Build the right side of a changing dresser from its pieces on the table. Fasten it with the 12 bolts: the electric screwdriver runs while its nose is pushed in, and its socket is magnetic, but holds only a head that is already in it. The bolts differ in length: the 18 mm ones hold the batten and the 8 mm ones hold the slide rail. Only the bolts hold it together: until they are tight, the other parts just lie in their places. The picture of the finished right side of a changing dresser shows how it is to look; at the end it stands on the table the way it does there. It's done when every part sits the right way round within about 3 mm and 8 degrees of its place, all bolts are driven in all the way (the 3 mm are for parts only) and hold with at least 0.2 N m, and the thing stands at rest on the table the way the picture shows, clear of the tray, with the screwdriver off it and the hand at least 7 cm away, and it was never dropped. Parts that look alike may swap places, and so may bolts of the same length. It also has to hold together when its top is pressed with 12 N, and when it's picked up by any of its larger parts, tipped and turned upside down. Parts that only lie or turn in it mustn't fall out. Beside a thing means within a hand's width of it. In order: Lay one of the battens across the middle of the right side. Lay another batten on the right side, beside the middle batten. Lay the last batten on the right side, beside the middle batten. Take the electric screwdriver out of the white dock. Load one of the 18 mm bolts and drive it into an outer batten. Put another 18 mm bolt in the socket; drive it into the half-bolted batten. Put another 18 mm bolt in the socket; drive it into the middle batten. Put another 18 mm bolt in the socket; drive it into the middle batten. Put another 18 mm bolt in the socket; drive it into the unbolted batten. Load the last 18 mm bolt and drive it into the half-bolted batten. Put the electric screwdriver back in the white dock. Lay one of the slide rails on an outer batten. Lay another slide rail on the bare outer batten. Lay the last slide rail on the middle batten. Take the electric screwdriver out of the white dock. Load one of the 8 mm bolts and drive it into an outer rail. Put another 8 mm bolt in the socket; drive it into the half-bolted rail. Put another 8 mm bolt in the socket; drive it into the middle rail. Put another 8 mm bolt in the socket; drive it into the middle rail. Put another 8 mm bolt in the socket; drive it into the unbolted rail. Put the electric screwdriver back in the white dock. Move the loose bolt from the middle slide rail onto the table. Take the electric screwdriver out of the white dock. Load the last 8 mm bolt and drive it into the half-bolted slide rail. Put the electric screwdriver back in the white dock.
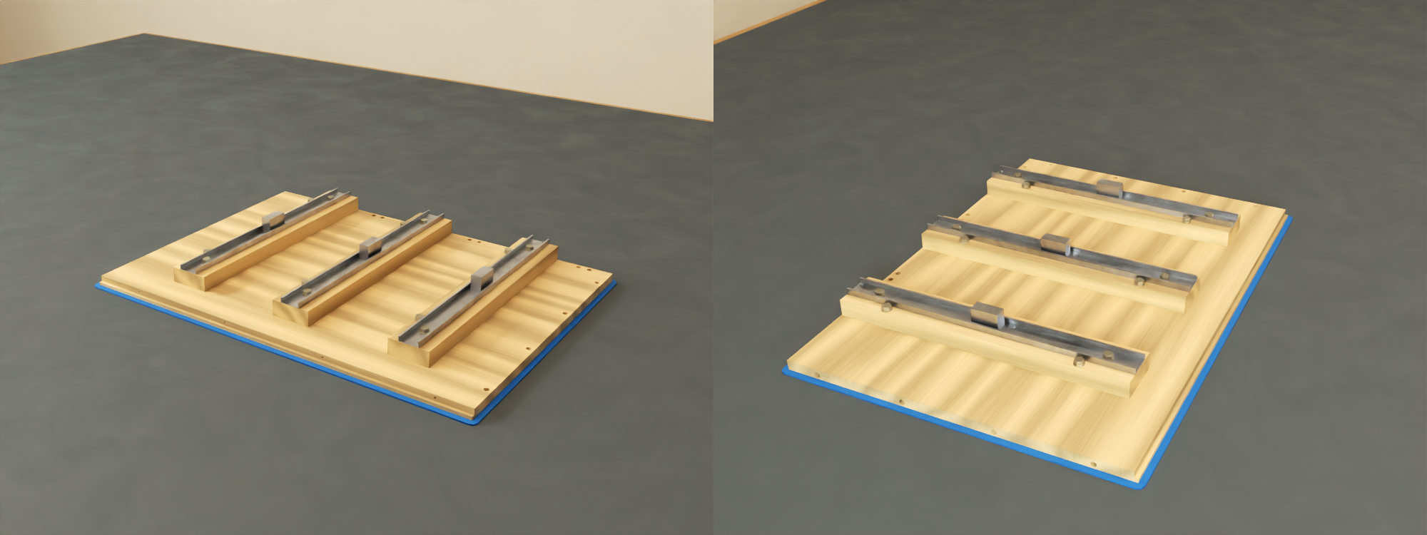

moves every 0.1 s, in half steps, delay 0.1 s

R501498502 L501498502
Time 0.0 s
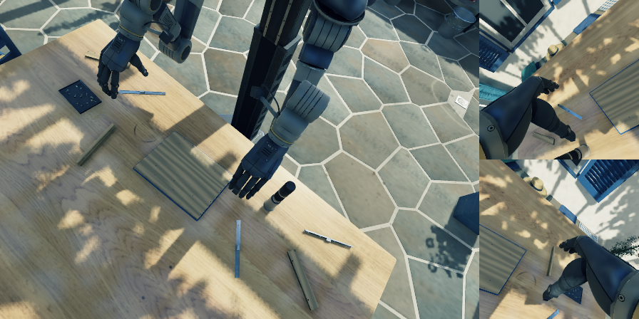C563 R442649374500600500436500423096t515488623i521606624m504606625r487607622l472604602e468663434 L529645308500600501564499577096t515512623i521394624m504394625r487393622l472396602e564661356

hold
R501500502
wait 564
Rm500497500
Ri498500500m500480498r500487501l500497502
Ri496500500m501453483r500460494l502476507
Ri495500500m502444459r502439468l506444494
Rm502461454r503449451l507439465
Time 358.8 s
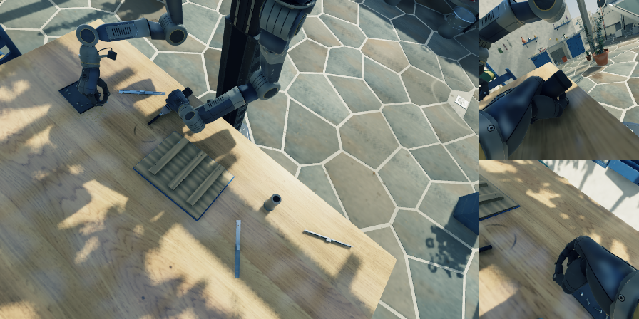C563 R403712399525597494470502405000t518539606i519552608m507545562r490543556l478542551e462672466 L470729424491587549561544434000t536437603i520465571m506466571r491471567l479472566e552671409

R579506461498434494500 Lt498498498
R579510461498432494500 Lt497497498
R576514462498434494500 Li501492485
R574518463499434496500 Lr499488488
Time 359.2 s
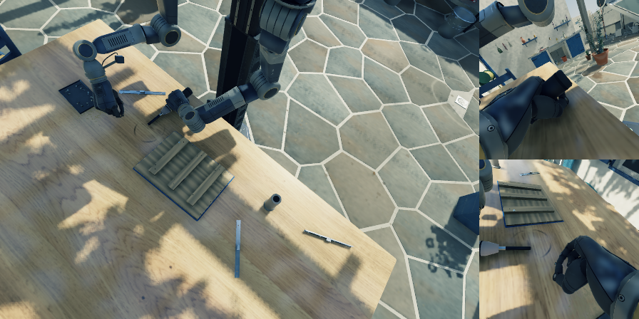C563 R421714391529595508521501402000t518539606i519552608m507545562r490543556l478542551e455671463 L470729424491587549561544434000t536436602i520465571m506466571r491471567l479472566e552671409

R569526467499438496500 Lt497497499m500491486
R561534474499444496500
R546538481499458496500 Lt496497499
R531536487499474498500
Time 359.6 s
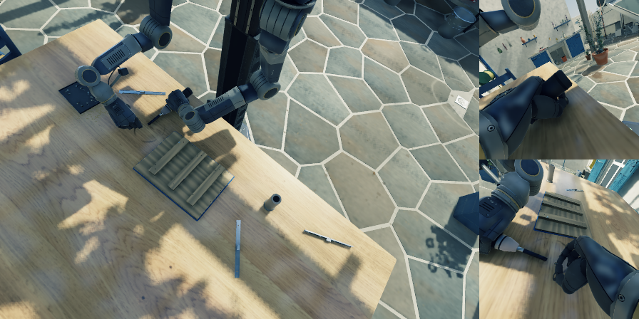C563 R435721385525595520562500422000t518539606i519551608m507545562r490543556l478542551e448669455 L470729424491587549561543434000t536436602i519464571m506466571r491471567l479472566e552671410

R516530492497488499500 Lt496496499
R506522498497496499500
R503514501
R500506500 Lm499492486
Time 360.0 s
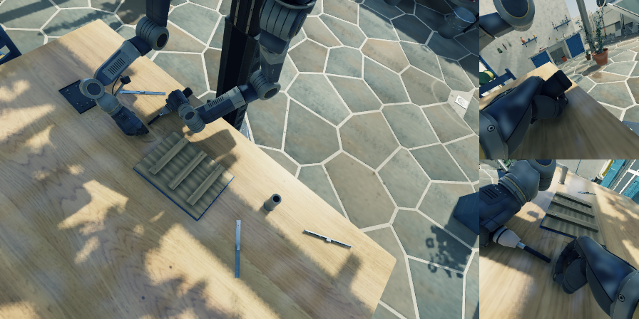C563 R438727383525595521569498428000t518539606i519551608m507545562r490543556l478542551e445668452 L470729424491587549561543434000t535435602i519464571m506466571r491471567l479472566e552671410

hold
hold
hold
hold
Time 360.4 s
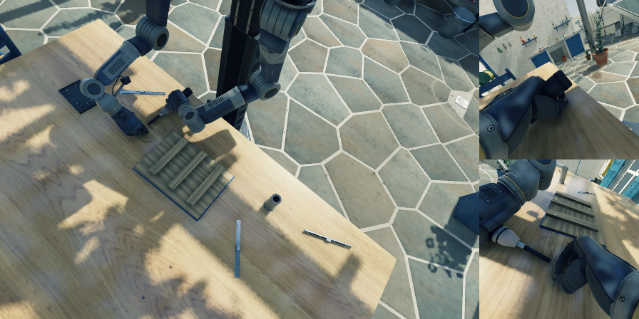C563 R438727383525595521569498428000t518539606i519551607m507545562r490543556l478542551e445668451 L470729424491587549561544434000t535435602i519464571m505466571r491471567l479472566e552671409

R501504502 Lt496495498i502492485
hold
hold
Lt496495497m500492486
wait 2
Rt500508496
Lt496495497l500488479
Lm501491486
hold
Li503492484
L499498498
L497498497
L496496495t499498499
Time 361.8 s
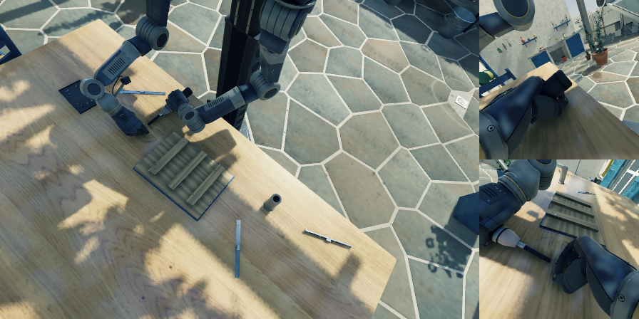C563 R438727383525595521569498428000t518539606i519551607m507545562r490543556l478542551e445668451 L469729424491587549561543434000t534435602i520464571m506466571r491471567l479472565e552671409

R501502502 L496494495t500499500l499488480
L494494496m500492486
L494496496
L496498495
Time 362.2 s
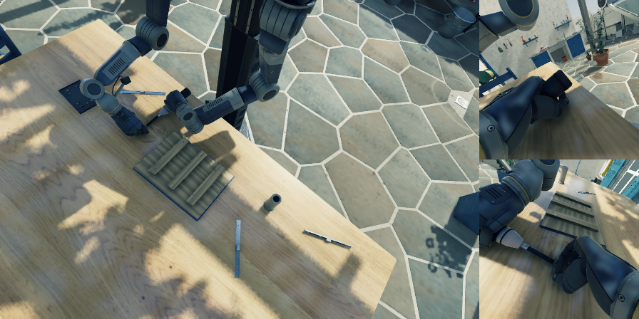C563 R438727383525595521569498428000t518539606i519551607m507545562r490543556l478542551e445668451 L468728423491586550562544435000t536437603i520465571m506466571r491471567l479472566e551671408

L496498495i502492485
L494498496m499491486r498488489
L494498494
L493498492i501492485
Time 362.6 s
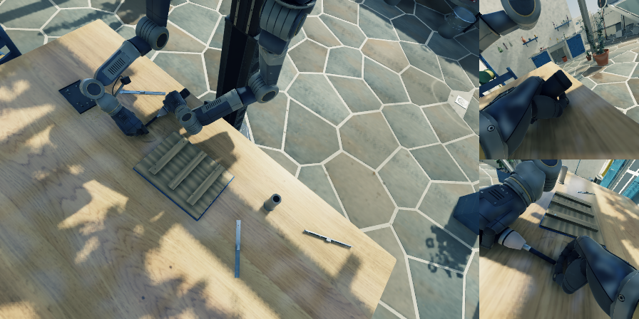C563 R438727383524595521569498428000t518539606i519551608m507545562r490543556l478542551e445668451 L467728422491586550562544435000t536437603i520465571m505466571r491471567l479472566e550671406

L492498490
hold
L495496491
R504502505 L495496491
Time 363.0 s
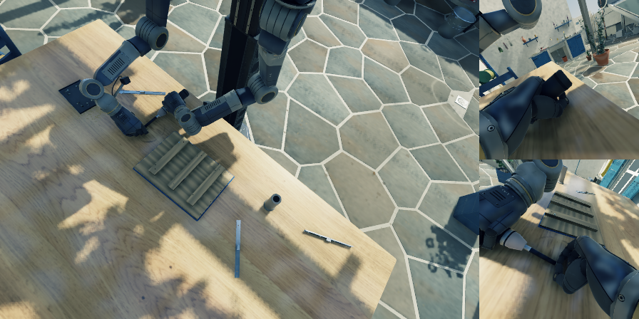C563 R438727383524595521569498428000t517539606i519551608m507545562r490543556l478542551e445668451 L466728421491586550562544435000t536437603i520465571m505466571r491470567l479472566e550671405

L495496491
Lr499488488
R507500508 L497496492
L497494492
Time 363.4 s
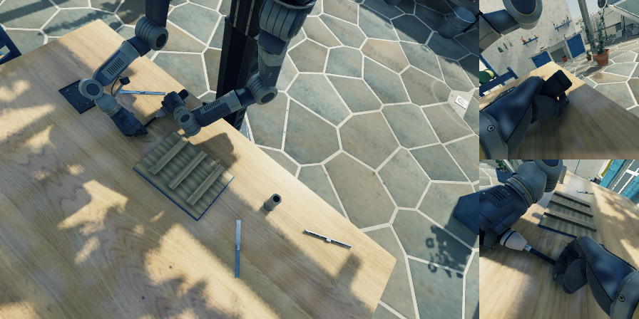C563 R437727382524595520569498428000t517539606i519552608m507545562r490543556l478542551e445668451 L466728421491586550562544435000t536437603i520465571m505466571r491470567l479472566e550671404

R507500508
R506502506 Lm500492486
L498496494
Rt501504498i501496498m500500501 L499496496
